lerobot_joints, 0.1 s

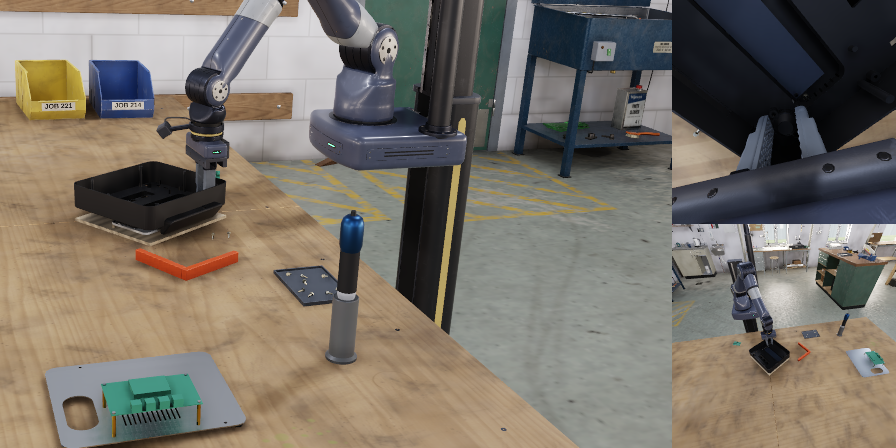R joints -25 57 81 0 43 -161, 508 205 50, -1 -1 -100, 9 -100 0, 27. Torso joints 528. Base. Camera 1053 1991 664, -40 -85 -33, -91 40 8
{"j1.pos": -24.6, "j2.pos": 57.4, "j3.pos": 80.6, "j4.pos": -0.1, "j5.pos": 42.5, "j6.pos": -160.6, "grip.pos": 24, "t1.pos": 527.6, "forward.pos": 0.0, "left.pos": 0.0, "turn_left.pos": 0.0}

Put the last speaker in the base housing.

{"j1.pos": -24.5, "j2.pos": 57.7, "j3.pos": 80.5, "j4.pos": -0.1, "j5.pos": 42.4, "j6.pos": -160.7, "grip.pos": 0, "t1.pos": 527.6, "forward.pos": 0.1, "left.pos": -0.2, "turn_left.pos": 0.0}
